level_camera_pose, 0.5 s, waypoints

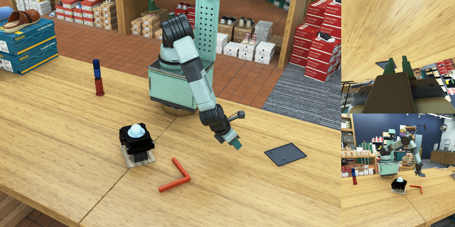R 264 903 1093, 52 82 25, -44 0 90, 24. Camera 973, 0 57 82, 100 0 0
R566726523552582525456500590024

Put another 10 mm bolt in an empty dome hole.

R605733527561550561429500571024
